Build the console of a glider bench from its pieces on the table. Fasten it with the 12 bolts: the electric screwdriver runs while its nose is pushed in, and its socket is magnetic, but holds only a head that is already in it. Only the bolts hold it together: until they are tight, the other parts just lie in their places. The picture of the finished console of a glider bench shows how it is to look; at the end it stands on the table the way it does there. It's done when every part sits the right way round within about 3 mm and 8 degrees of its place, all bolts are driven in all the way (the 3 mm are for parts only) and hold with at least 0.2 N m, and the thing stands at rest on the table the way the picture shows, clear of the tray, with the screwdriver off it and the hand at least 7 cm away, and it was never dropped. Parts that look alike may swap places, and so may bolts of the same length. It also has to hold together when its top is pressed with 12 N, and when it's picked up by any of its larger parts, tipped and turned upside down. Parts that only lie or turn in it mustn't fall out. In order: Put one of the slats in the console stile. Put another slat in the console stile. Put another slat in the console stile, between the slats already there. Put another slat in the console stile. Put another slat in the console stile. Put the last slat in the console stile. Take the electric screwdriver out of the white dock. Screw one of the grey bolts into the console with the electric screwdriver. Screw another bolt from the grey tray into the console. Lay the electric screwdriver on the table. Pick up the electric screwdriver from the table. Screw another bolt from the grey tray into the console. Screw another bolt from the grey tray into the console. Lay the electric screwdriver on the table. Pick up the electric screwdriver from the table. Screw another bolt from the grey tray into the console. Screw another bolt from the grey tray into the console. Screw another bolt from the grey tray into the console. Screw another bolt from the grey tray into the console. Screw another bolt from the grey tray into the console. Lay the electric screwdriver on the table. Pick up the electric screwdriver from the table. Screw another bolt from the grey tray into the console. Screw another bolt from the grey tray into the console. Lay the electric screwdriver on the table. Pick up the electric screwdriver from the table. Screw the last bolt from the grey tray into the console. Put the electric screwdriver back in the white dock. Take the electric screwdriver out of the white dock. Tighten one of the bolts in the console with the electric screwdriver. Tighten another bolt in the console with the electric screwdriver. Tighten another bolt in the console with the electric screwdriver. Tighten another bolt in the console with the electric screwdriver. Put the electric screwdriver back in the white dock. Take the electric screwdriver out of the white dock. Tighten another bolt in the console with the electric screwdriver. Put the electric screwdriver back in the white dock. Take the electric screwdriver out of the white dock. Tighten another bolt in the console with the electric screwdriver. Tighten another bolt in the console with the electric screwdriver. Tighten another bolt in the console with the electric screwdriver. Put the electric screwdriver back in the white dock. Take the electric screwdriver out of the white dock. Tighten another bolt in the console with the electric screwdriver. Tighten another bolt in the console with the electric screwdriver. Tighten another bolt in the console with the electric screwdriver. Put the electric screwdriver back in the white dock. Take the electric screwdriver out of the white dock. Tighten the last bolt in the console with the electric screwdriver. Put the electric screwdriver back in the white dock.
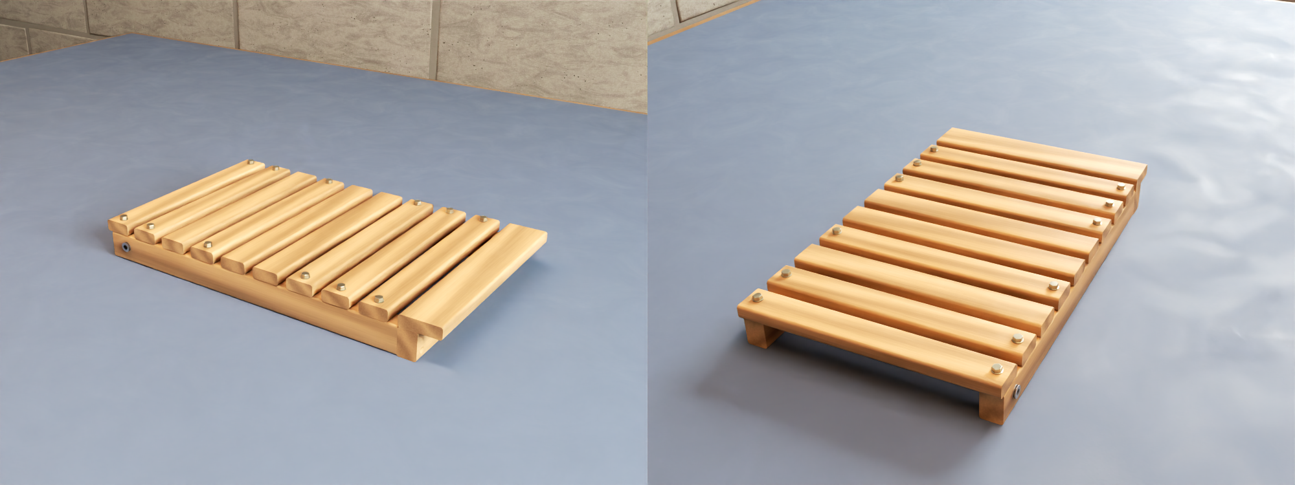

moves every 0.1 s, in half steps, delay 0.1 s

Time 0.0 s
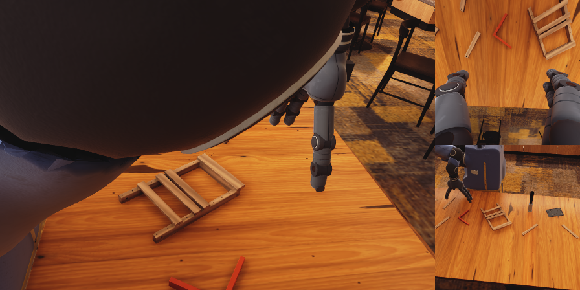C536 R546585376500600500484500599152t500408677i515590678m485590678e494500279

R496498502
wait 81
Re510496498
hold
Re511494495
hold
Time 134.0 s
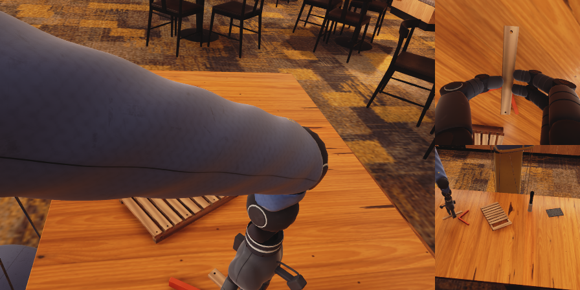C536 R530656349501600500432500427016t500481658i515519660m485519660e463514283

R476496606
R476498606501502502500
R476496606501504502500
R476498606
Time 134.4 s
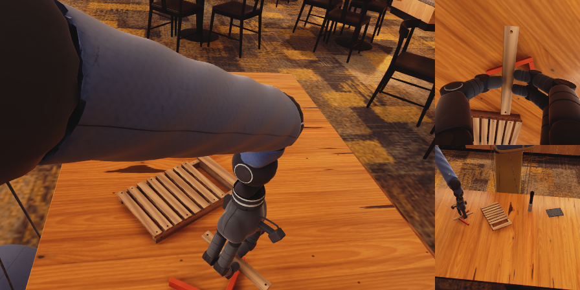C536 R526656370500600500430500429016t500481658i515519660m485519660e469517290

R476498606500502500500e546516561
R476496606500502500500
R475494604500504500500
R472498603500504500500
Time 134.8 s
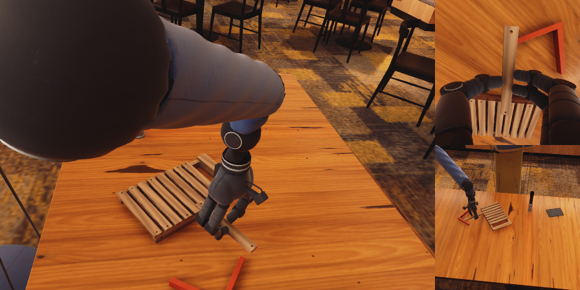C536 R520656396500600500428500431016t500481658i515519660m485519660e481522307

R474498607
R476498606500502500500e542518578
R476496606500504500500
R476496606
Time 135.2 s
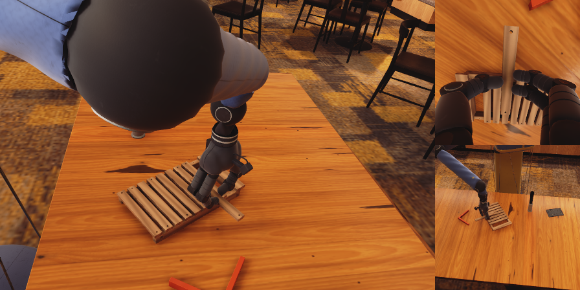C536 R516657416500600500427500432016t500481658i515519660m485519660e488525319

R477500603500502500500
R477508594500502500500
R480514580e520520572
R486514558
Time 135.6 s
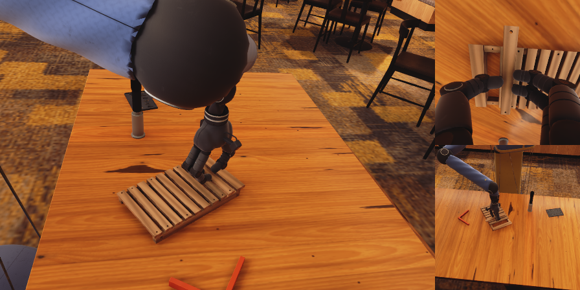C536 R511658438499600500426499433016t500481658i515519660m485519660e495530337

R491508534
R493504514
hold
hold
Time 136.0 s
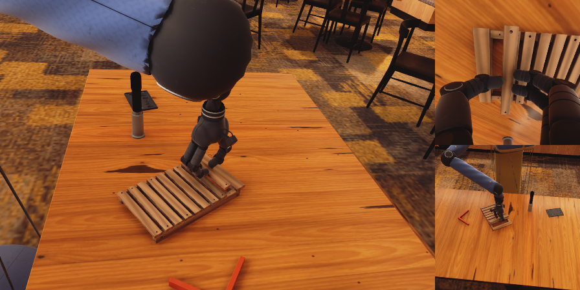C536 R510660444500600500426500433016t500481658i515519660m485519660e497533346

hold
hold
hold
hold
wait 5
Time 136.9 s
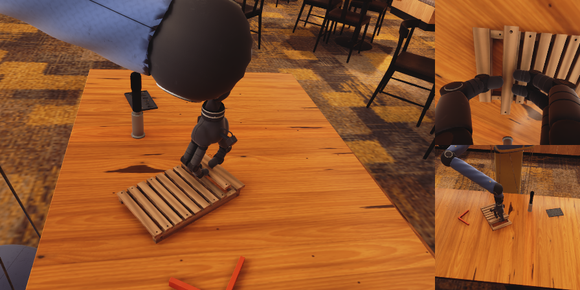C536 R510660444500600500426500433016t500481658i515519660m485519660e497533346

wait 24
R499498503
R505502507
R510508513499502498500
R514516518
R514520518500500500500
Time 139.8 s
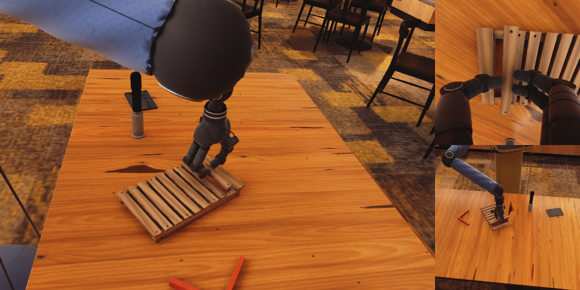C536 R512663447500600500425500434016t500481658i515519660m485519660e498534349

R508518509
R502514504
R498506501
hold
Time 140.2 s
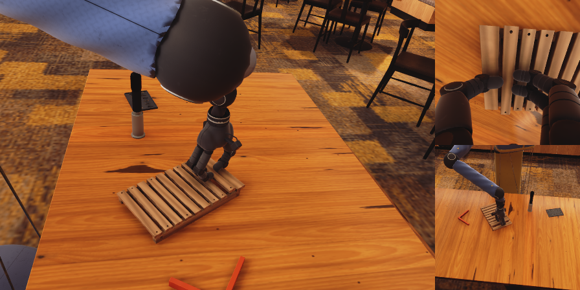C536 R514667448500600500425500434016t500481658i515519660m485519660e498536351

hold
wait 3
R498498501
R498502501
R496504500
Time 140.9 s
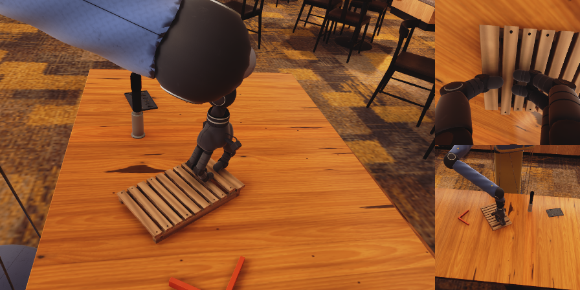C536 R514667448500600500425500434016t500481658i515519660m485519660e498536351

hold
Rt500503498i500498499m500498499
R498498501t500499500i500499500m500499500
Rt500498500i500502500m500502500
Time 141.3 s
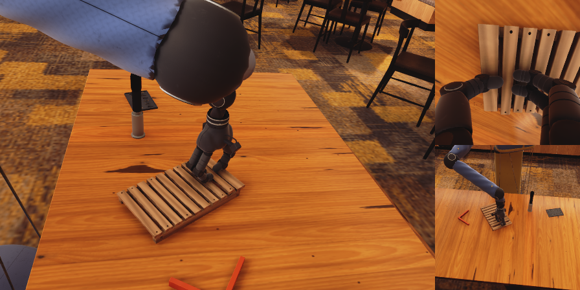C536 R514668448500600500425500434016t500481658i515519660m485519660e498537351

Rt500497500i500503500m500503500
R498496501t500497500
hold
hold
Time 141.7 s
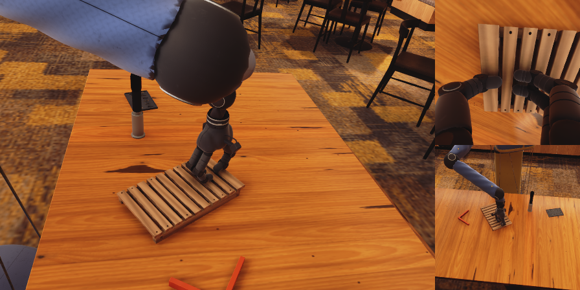C536 R514668448500600500425500434020t500478658i515521660m485521660e498537351

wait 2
R498494501
R498488501t500497500i500503500m500503500
R498480501
R498472501t500494500i500505500m500505500
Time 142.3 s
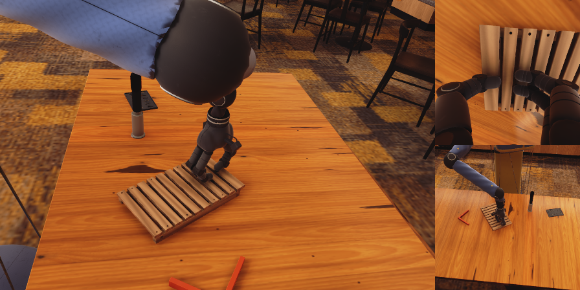C536 R514666448500600500425500434026t500475658i515523660m485523660e498536351

R498464501i500504500m500504500
R498470501
R498484501
Rt500500501
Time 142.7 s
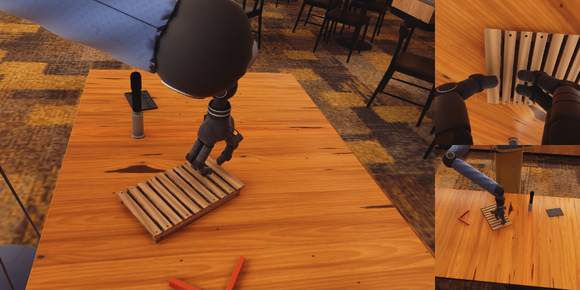C536 R514661448500600500425500434034t500471658i515527660m485527660e498533349

hold
R496498502
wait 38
Rt500499501i500501501m500501501
Rt500489510i500512510m500512510
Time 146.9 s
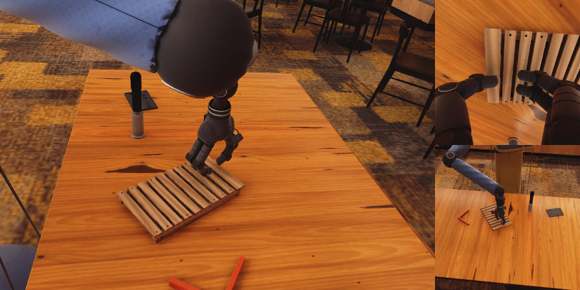C536 R514661448500600500425500434034t500471659i515527660m485527660e498534350

Rt500469519i500534519m500534519
Rt500448517i500552517m500552517
Rt500451508i500545509m500545509
hold
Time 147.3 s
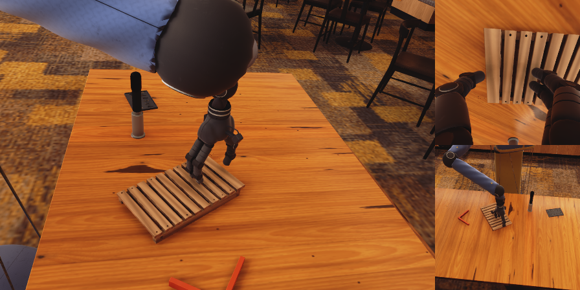C536 R514661448500600500425500434115t500431679i515569680m485569680e498534350

Rt500485497i500514498m500514498
Ri500507498m500507498
hold
hold
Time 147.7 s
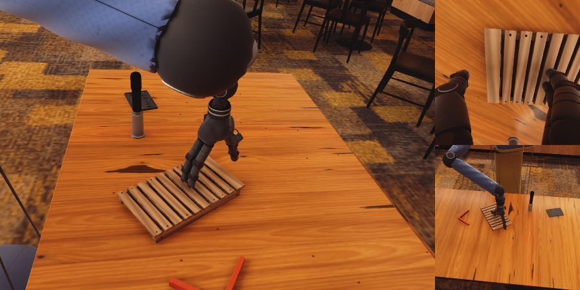C536 R514661448500600500425500434152t500408677i515589678m485589678e498534350

hold
R493486503
R487466510
R480446515502504499500t500501500e506476499
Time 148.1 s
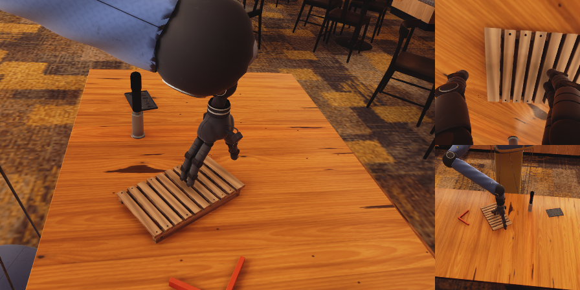C536 R513659448500600500425500434152t500408676i515590678m485590678e498533350

R474434520503510503500
R470440521505518507500t500502501i500498501m500498501
R474458520508526509500t500506502i500495502m500494502
R478480514512532512500t500511504i500490503m500490503
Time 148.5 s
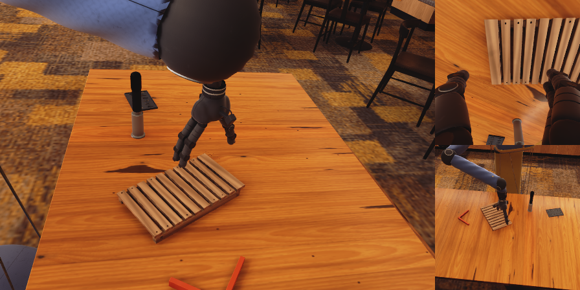C536 R507646453497600505417500444152t500410677i515589679m485588679e499528347

R481492512513534514500t500518505i500485504m500485504
R481496512511532515500t500516504i500487503m500488503
R481496512509532516500t500518503i500486503m500486503
R484494513509532516500t500508501i500493501m500493501
